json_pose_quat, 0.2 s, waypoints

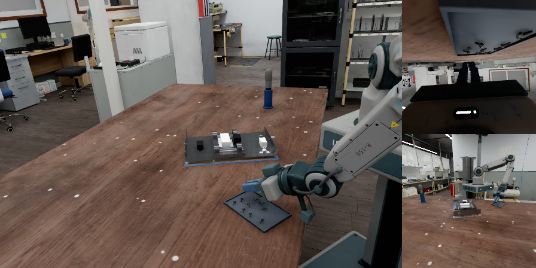R 427 -138 38, 21 -86 -47, 97 24 0, 6. Base. Camera 864 394 497, -45 -80 -40, -85 52 -7
{"arm": {"position": [0.427, -0.138, 0.038], "rotation": [0.406, 0.530, 0.673, -0.317], "gripper": 0.006}, "base": [0.000, 0.000, 0.000]}

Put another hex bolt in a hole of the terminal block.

{"arm": {"position": [0.427, -0.138, 0.025], "gripper": 0.005}}
